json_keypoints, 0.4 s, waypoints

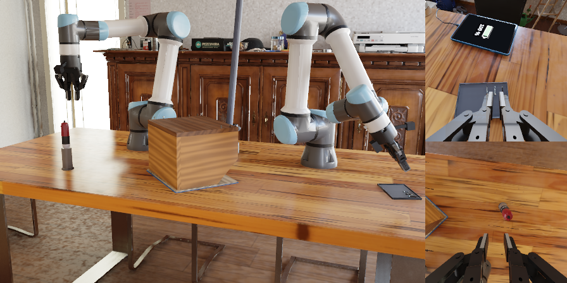R 480 -482 302, 0 0 -100, 11 -99 0, 27. L 363 721 111, -15 56 -82, 96 28 1, 10. Camera 1868 603 491, -92 -33 -22, -34 94 0
{"right": {"points": [479.4, -482.1, 421.7, 477.2, -458.3, 301.8, 482.6, -505.3, 301.7]}, "left": {"points": [380.6, 654.1, 209.6, 377.4, 725.0, 111.6, 348.3, 716.6, 111.2]}}

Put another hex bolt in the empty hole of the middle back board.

{"right": {"points": [479.7, -482.1, 421.7, 477.2, -458.2, 301.8, 482.7, -505.2, 301.7]}, "left": {"points": [379.1, 663.8, 146.0, 373.4, 739.1, 51.6, 344.2, 730.8, 51.5]}}
